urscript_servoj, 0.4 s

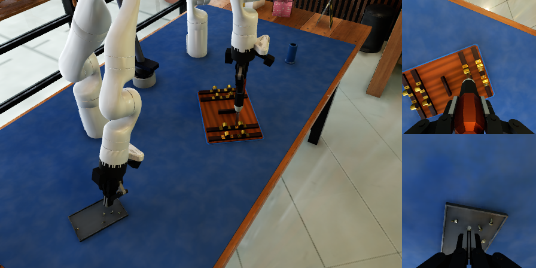R joints -1 35 28 132 19 11 87, 338 -552 805, -5 -34 -94, 99 -15 0, 2. L joints 44 39 4 69 -1 71 119, 485 -46 967, 3 1 -100, 35 -94 0, 30. Camera 875 -878 1617, -40 60 -70, 83 55 0
servoj([-0.0248, 0.6156, 0.4860, 2.2983, 0.3313, 0.1972, 1.5197]) # right
rq_move(250) # right
servoj([0.7698, 0.6766, 0.0686, 1.2121, -0.0213, 1.2373, 2.0765]) # left
rq_move(165) # left

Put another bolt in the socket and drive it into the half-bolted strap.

rq_move(255) # right
servoj([0.7695, 0.6780, 0.0677, 1.2183, -0.0209, 1.2284, 2.0763]) # left
rq_move(254) # left
